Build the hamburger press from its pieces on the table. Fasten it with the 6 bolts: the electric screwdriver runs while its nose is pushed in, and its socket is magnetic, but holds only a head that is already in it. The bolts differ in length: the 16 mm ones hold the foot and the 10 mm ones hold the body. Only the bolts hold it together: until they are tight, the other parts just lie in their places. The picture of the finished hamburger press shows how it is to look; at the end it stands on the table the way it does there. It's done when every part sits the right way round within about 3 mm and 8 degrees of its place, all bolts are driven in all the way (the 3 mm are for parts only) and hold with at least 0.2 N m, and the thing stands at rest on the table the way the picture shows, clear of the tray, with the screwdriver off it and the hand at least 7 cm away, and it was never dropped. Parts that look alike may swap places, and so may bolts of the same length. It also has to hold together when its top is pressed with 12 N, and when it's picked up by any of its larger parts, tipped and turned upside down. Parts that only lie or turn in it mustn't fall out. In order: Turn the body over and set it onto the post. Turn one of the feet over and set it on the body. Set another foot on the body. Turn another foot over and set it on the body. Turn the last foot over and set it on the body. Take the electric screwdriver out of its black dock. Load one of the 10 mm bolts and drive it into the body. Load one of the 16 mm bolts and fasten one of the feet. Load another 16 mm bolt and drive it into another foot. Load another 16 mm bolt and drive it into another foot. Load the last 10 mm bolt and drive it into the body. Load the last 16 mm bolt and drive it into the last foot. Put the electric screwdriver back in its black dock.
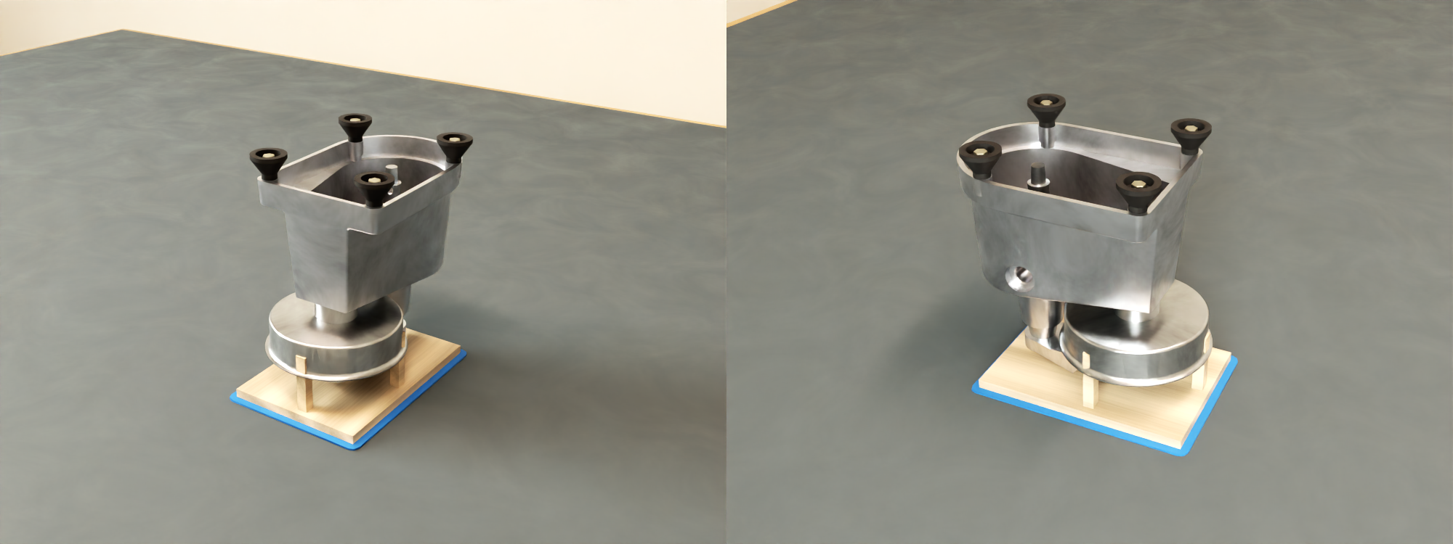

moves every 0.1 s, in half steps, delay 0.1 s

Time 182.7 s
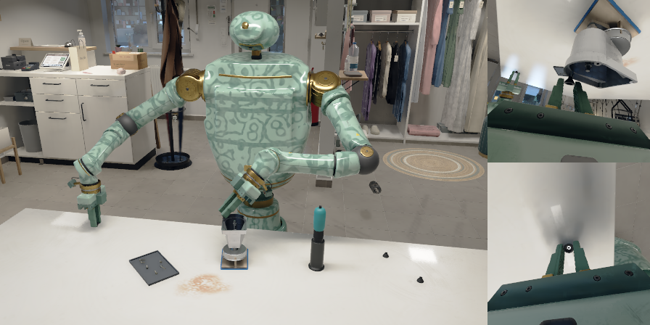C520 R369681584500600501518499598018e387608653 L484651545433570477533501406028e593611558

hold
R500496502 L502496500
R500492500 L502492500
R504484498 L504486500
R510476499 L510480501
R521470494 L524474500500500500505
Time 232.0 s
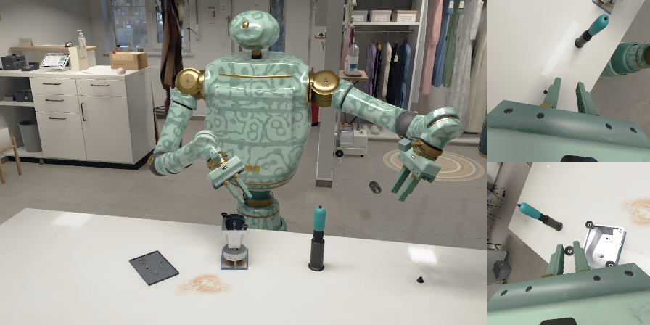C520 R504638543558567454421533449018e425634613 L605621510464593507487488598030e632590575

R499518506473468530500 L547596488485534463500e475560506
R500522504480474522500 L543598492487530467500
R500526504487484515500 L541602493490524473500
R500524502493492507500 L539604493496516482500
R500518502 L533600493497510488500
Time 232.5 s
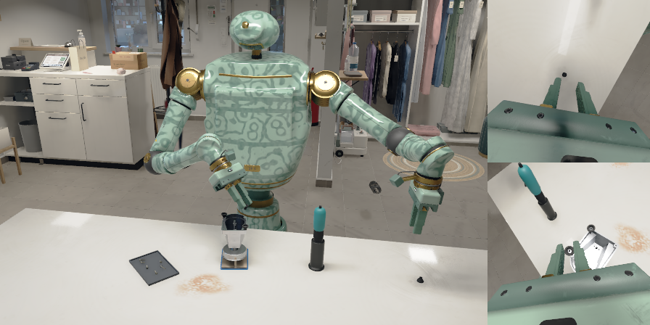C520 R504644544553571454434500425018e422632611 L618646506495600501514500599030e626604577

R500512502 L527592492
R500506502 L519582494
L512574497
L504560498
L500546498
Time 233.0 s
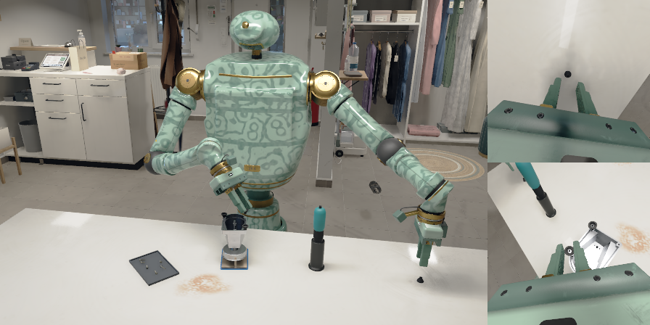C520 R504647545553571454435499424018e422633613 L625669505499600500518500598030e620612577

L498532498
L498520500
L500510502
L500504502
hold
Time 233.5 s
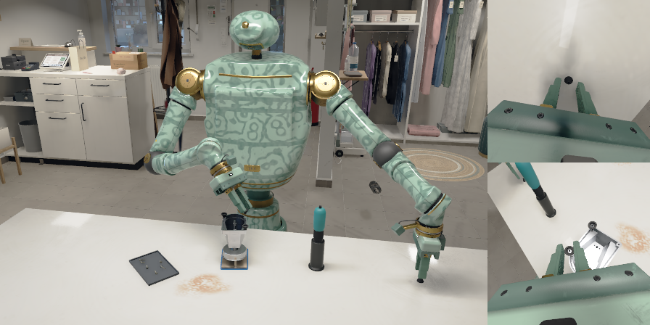C520 R504647544553571454435499424018e422633613 L625678504500600500518500598030e617614576

hold
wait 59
R498504502 L500504500
R498506502 L502510500
R498510502e503508508 L504518502
R498512502 L504522502
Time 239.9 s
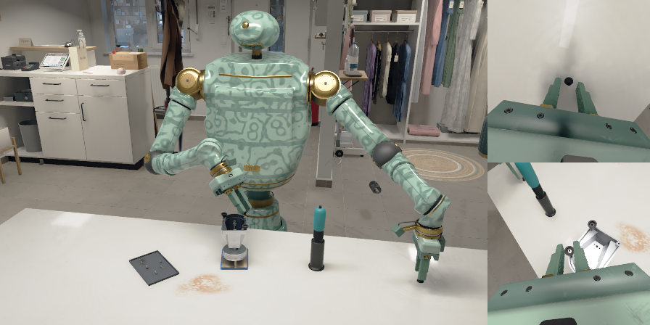C520 R503648545553571454435499424018e422633614 L625679504500600500518500598030e617614576

R500512502 L502522502
R500510500 L500516500
R500506500 L500510500
R500502502 L500506500
hold
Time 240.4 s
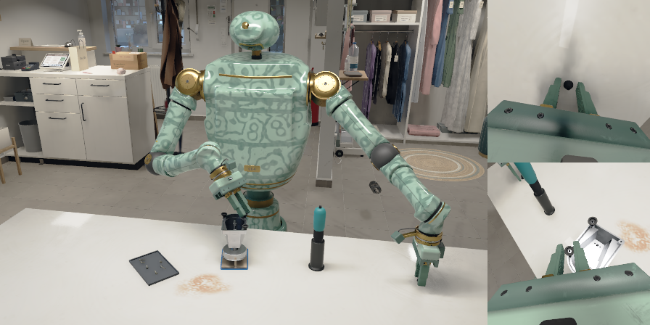C520 R503650545553571454435499424018e422634615 L625684505500600500518500598030e615615575

hold
L502504500500500500497
hold
L500504500500500500497
hold
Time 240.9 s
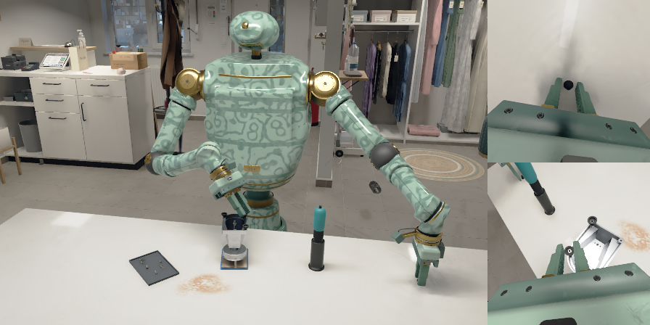C520 R503650545553571454435499424018e422634615 L625684504500600500518500598027e615615575

L500504500500500500497
hold
hold
L502504502500500500497
hold
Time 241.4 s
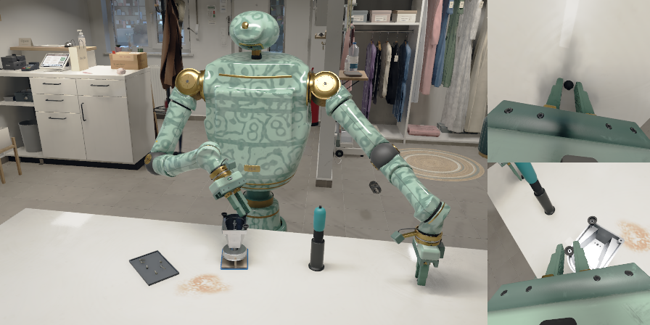C520 R503650545553571454435499424018e422634615 L625684504500600500518500598023e615615575

L500504500500500500497
L500504500
L500504500500500500497
hold
hold
L500504500500500500496
L500504500500500500508
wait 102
R500500500498500500510
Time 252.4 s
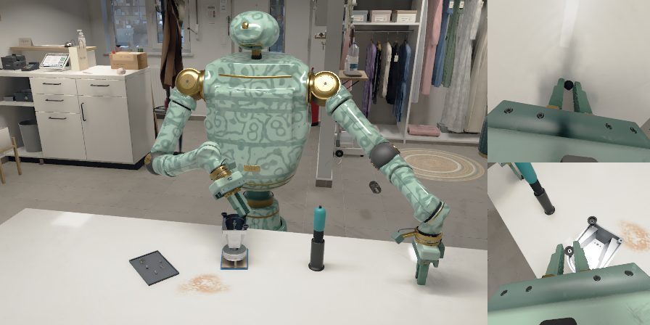C520 R503650545553571454435499424018e422634615 L625684504500600500518500598018e615615575

hold
hold
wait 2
R502498500 L500500502
R500492500 L500494502
R500484500502502498500 L500482502
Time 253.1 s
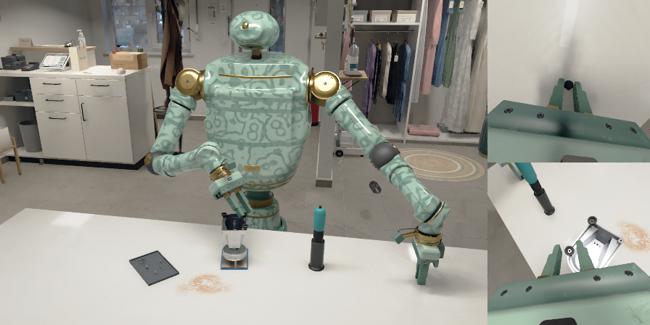C520 R503650545553570453435498424028e422634615 L625684504500600500518500598018e615615575

R498478500504504496500 L500466502
R498474500509512491500 L496450504
R496472500515518483505 L490434505
R494472499524526476500 L482418504500498502500
R492472497529534468497e509508509 L475406506502496504500
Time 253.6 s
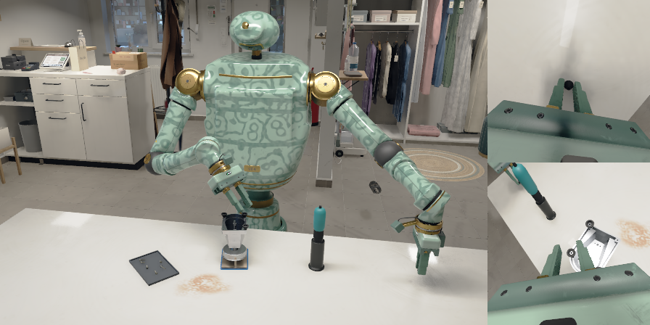C520 R503644544555570454428512432033e422633613 L624671505500600499518501598018e621612578

R492476497533538465500 L471402508503492508500
R492478499537540463500 L471396508505486516500
R492478499537540463500e513510513 L469396509508480523500
R492478499539540463500 L467394509512474529500
R494478499539540463500 L467394509515470533500
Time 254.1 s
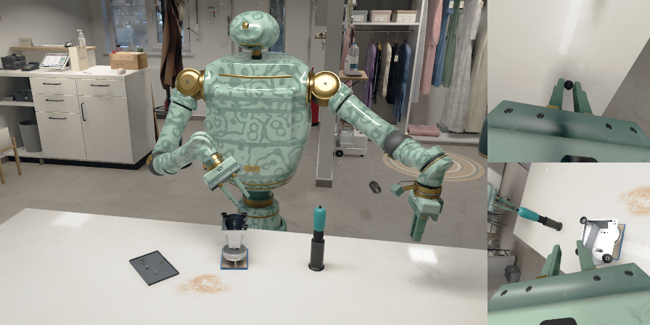C520 R501638544561565455421551466030e424636616 L617647507490600501508500600018e626605577

R494476499539538463500 L467394509517468536500
R492476499541536463500e509506507 L457404512519466536500
R492480499541536463500 L444418515519468536500
R494482497543536464500 L430436518521468536500
R494480497545536464500 L416454521525470536500e506498504
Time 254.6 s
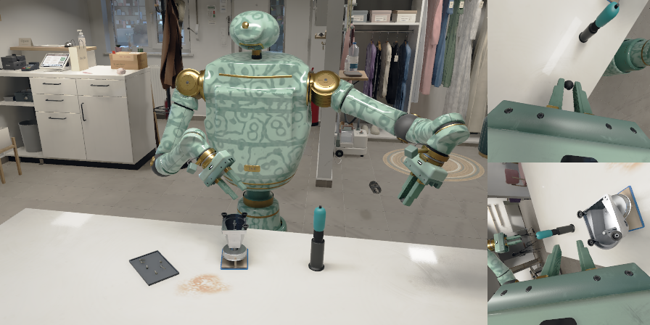C520 R499632543567560456441579517030e427637618 L606622510460591508481483597018e632590575

R492478497545534464500 L404472524527470536500
R492478499545532464500e506502503 L393486529529472535500
R492476499545532464500 L393492531529474535500
R492478499547532464500 L393494533531476535500
R492480499547530466500 L393492531533478533500
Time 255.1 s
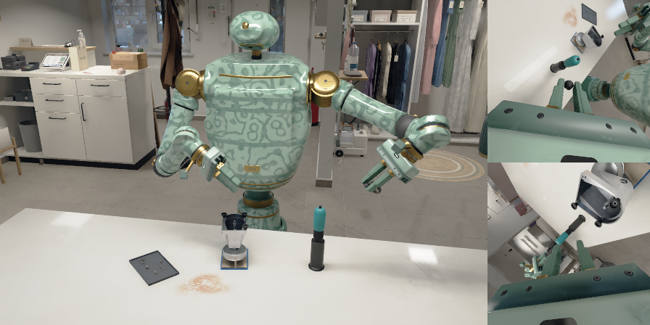C520 R496626542573554459481575564030e428638618 L580615517432572514467453582018e633593578

R492480497547528466500e500500498 L389490531535478533500e485544509
R498484496543526470500 L387488530537480533500
R509490493536520475500 L391488531537482533500
R515496491526514480500 L391494531534486529500
R515502489517510487500 L395498531528488524500
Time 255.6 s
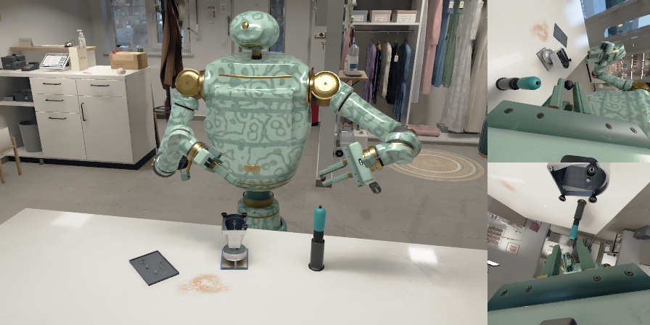C520 R495622541578548461518543589030e428638617 L552613525412544518472421555018e629603580

R515506493509506493500 L399508530522492520500
R512504495 L405520526515494513500
R506504497500500500500 L410532524509496509500
R502500498 L414536523
L418536521
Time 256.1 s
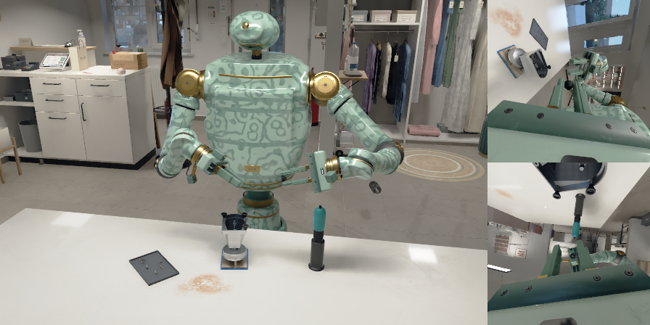C520 R499623539579546461525534591030e431638616 L526617532406527519482409538018e619616580

L424532518
L437522513e456530496
L447514510
L461508509
L475504506
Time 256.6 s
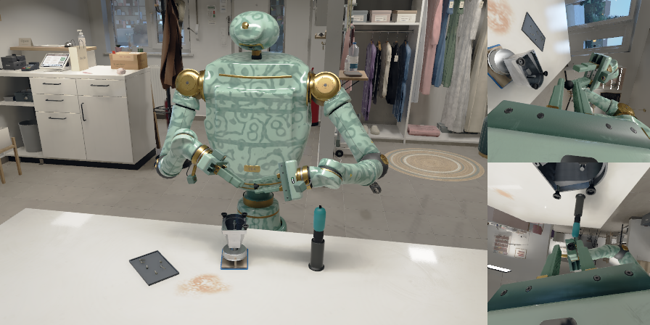C520 R499623538579547461525534591030e431638616 L507624536405526519482409538018e607624579

L488502503
hold
hold
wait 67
R504502498
R508504497
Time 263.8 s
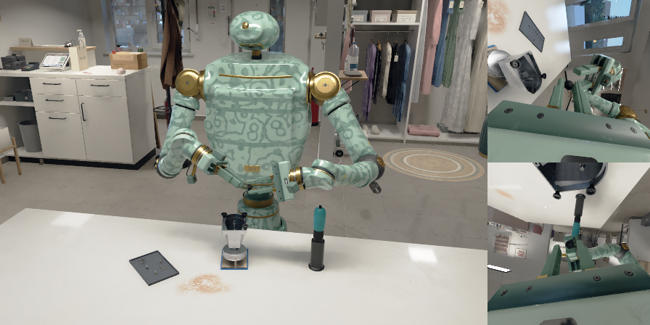C520 R499623539579546461525534591030e431638616 L504625537405527518482409538018e605625578

R514508495
R517510493e522504500
R517512493
R514508495
R510506497
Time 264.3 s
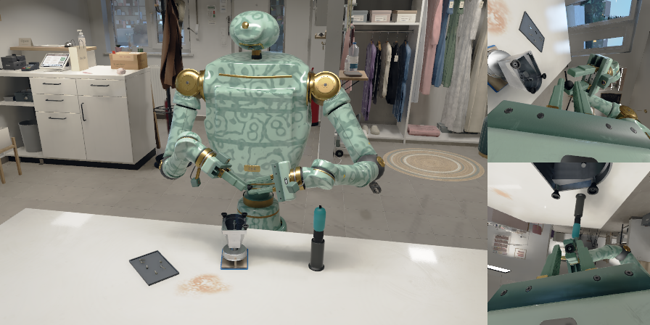C520 R503626537579546461525534591030e436639616 L504625537405526518482409538018e605625579

R506502499
hold
hold
R500498500500500500497
R500500500500500500496
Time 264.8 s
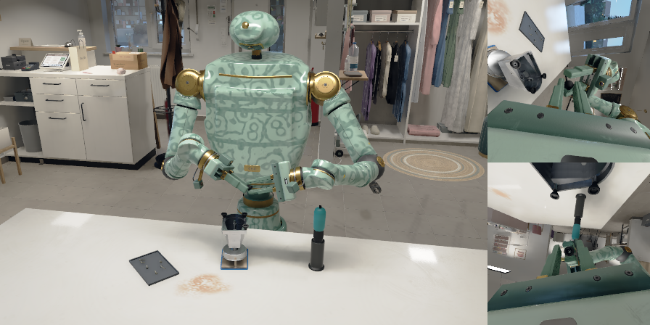C520 R504627536579546461525534591030e436639616 L504625537405526518482409538018e605625579

hold
R500500500500500500497
hold
R500498502500500500497
R500498502
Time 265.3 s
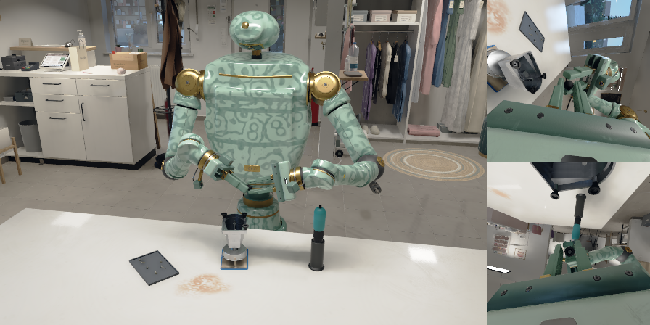C520 R504627536579546461525534591023e436639616 L504625537405527518482409538018e605625579

R500500502500500500497
R500500500
R500500500500500500497
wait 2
R500498502500500500496
R500498502500500500508
hold
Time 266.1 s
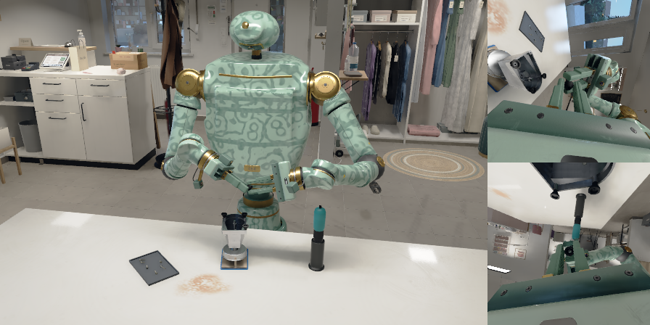C520 R504626536579546461525534591018e436639616 L504625537405527519482409538018e605625579

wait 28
L500498500500500500514
L500498500500500500510
R500500500
L504498500
R498500500 L512496499
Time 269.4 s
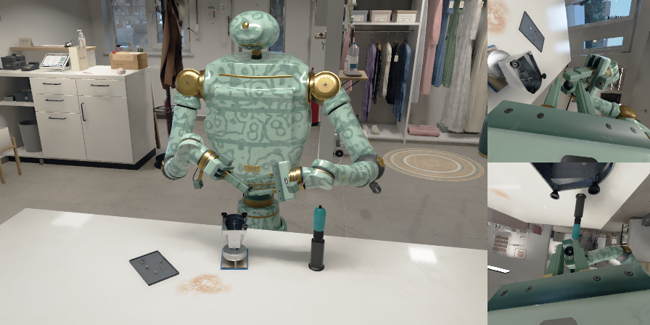C520 R504627536579546461525534591018e436639616 L504625537405526519482409538028e605625578

R494502501498500502500 L524494496500500498500
R490504501494498505500 L537494495498500496500
R488504499487494511500 L549494490495500488500
R486506497479490516500 L559496487492502477500
R484510495468484523500e492498501 L564498483489504465500
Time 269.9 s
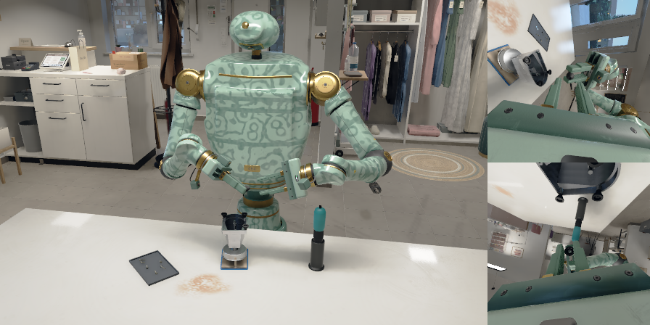C520 R502627536578548460520542589018e435639616 L513624535407533518476411540028e611622578

R485512493459480531500 L564500483486504453532
R487512491455478536500 L564504481485504444500
R487512491453476538500 L566506480483506440500
R487512489454474540500e489496493 L568504480481506438500
R487510489454472540500 L570502478481506436500
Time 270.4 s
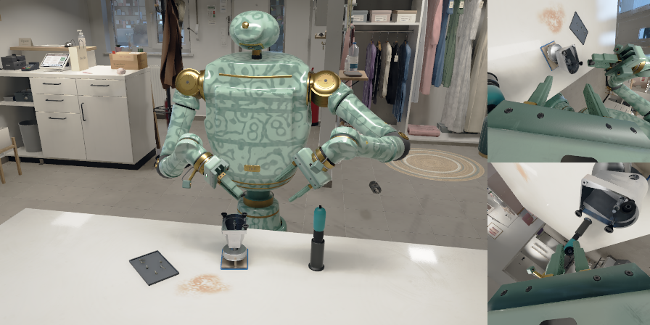C520 R498631534571555455485574566018e431638616 L531625530434574513442438552060e620604570

R487510491456472540500 L570502476483508436500
R483512490456472542500 L572502476485508437500
R485512491458470543500e484490495 L566506480487508443500
R485512491460468545500 L556510485490508449500
R487512491462468545500 L539514489493506461500
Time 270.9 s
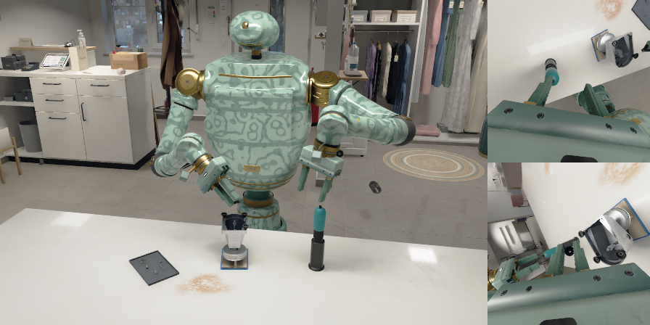C520 R495634531561561449442578524018e427636613 L549626524483598503423484562060e619589561

R485512489462468545500 L527516492494504473500
R485512489462466543500e483490490 L516514497497502484500e492506495
R487512491464466543500 L508512501
R485512491466466547500 L502508502
R485510491468466547500
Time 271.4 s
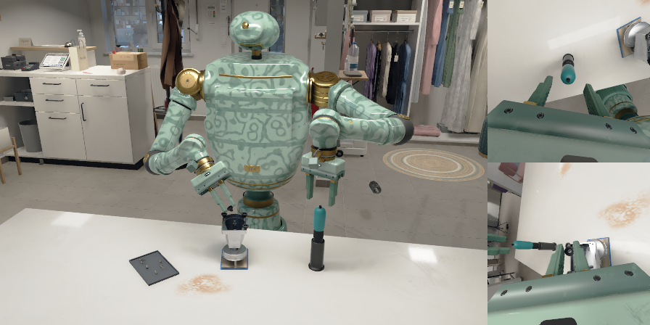C520 R491638528550566444414547478018e422632610 L555630522500600501424500564060e616587558

R485512491472466544500
R487516493475468540500
R491518493479474534500e492494495
R492522495484480527500
R496522498490488517500
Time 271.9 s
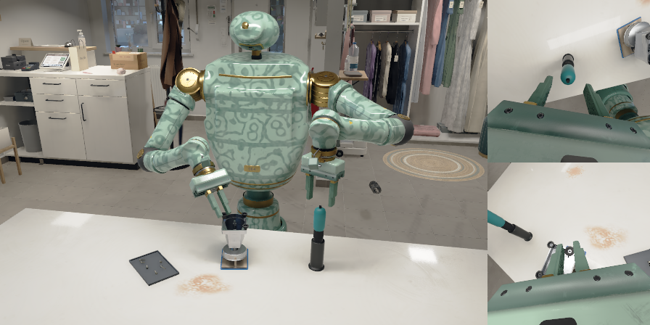C520 R488643526540570441416503446018e417628607 L555630522500600501424500564060e616587558

R496522500495494508500
R498518502
R500512500 L500500500
R502506500500500500500
hold
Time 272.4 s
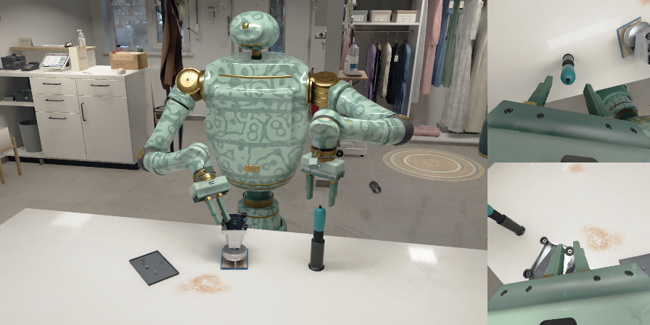C520 R487647526539570441417499444018e417629609 L555630522500600501424500564060e616587558

hold
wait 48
R500500500
R500504500
R502508498
R502510498
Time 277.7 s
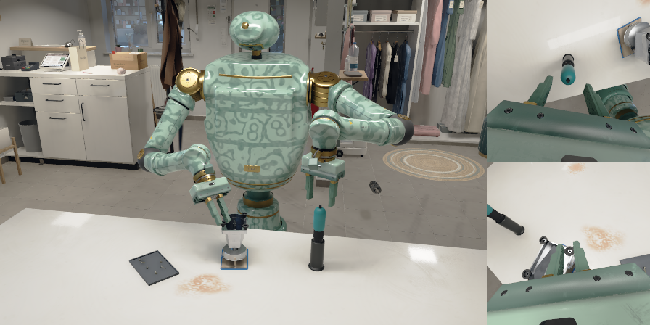C520 R487648526539570441417499444018e417629609 L555630522500600501424500564060e616587558

R502508500
R502508500
hold
hold
hold
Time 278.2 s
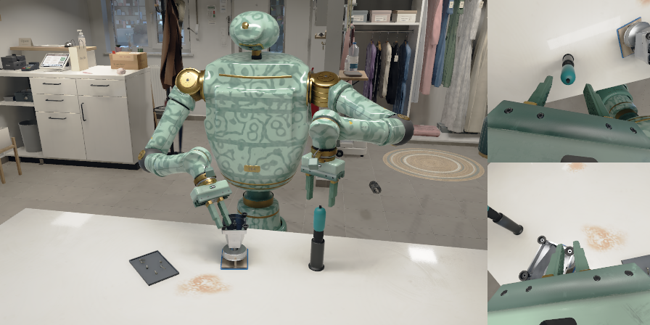C520 R488650525539570441417499444018e418629609 L555630522500600501424500564060e616587558

hold
hold
hold
hold
hold
hold
hold
hold
hold
hold
hold
hold
hold
hold
hold
hold
hold
hold
hold
hold
hold
hold
hold
hold
hold
hold
hold
hold
hold
hold
hold
hold
hold
hold
hold
hold
hold
hold
hold
hold
hold
hold
hold
hold
hold
hold
hold
hold
hold
R500500500
R500502500
hold
R500504500
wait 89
R500502502
hold
hold
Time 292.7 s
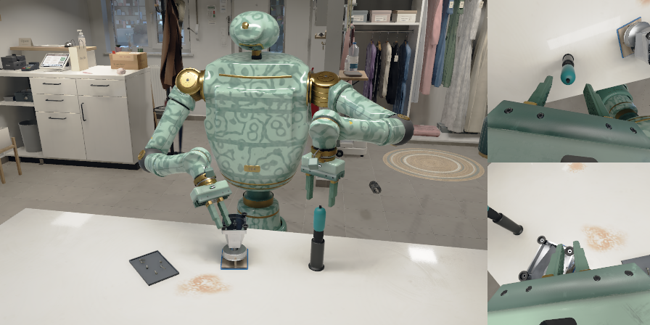C520 R488650525540570440417499444018e418629609 L555630522500600501424500564060e616587558

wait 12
R500502500502500500515
R500502500502500500510
hold
R500500502
hold
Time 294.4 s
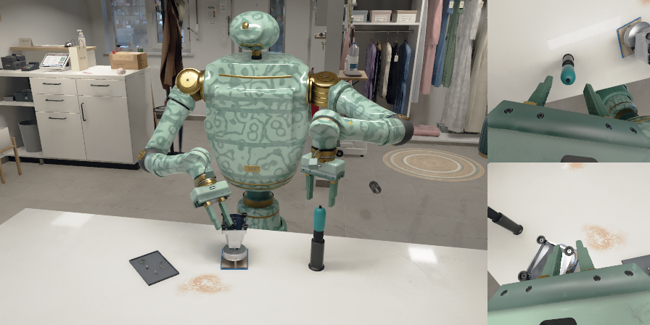C520 R488651525540570441417499444028e418629609 L555630522500600501424500564060e616587558

R500496502
R500490500
R496484500502502500500
R490482499506506499500
R478484498513514493500e501496494
R466488497521522492500
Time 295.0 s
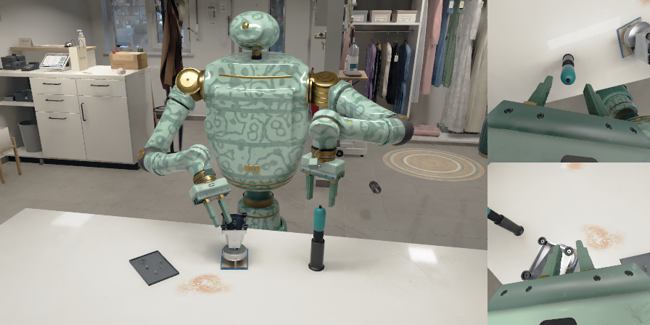C520 R487648525539571442416501446028e417628608 L555630522500600501424500564060e616587558

R452494496531532489500
R442502495537542487540
R434510494541548485540
R428512494541552487540
R428510494539554489540
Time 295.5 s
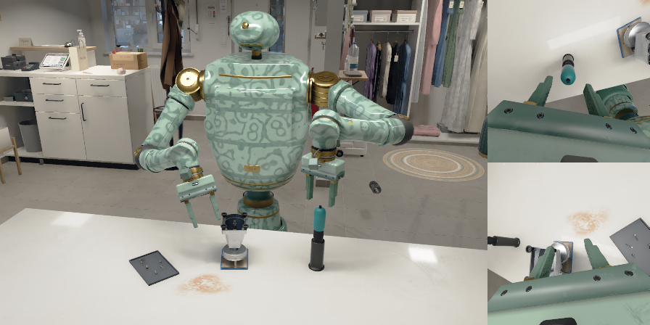C520 R473647524530583453405523479068e415625605 L555630522500600501424500564060e616587558

R428508492539554491527e494478479
R430510494537556495500
R432512496534558497500
R428512498534560499500
R426510498532560503500
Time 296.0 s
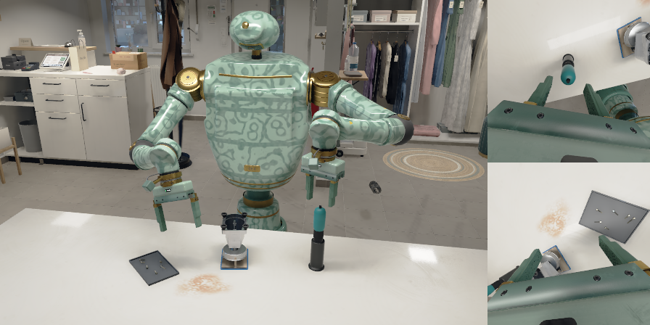C520 R454651521518594472411528537110e413619600 L555630522500600501424500564060e616587559

R428510496530558505500
R430510494528558506500
R438514495523554508500
R448518496519548508500
R462520497515536507500
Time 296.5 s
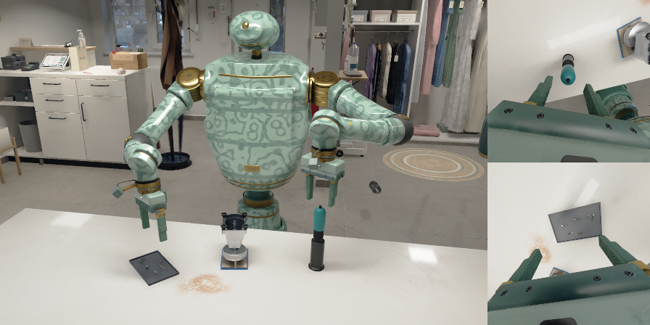C520 R435654520504600492445509583110e411611593 L555630522500600501424500564060e616587559

R472518500509524507500
R484516501504514504500
R492512499502506502500
R498508500
hold
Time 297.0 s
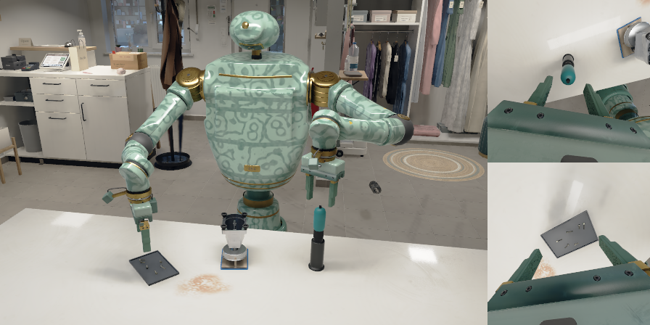C520 R428659519499600501463499593110e413610590 L555630522500600501424500564060e616587558

hold
hold
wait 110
R500498500500498500500
R502500502500492500500
R502502504500484500460
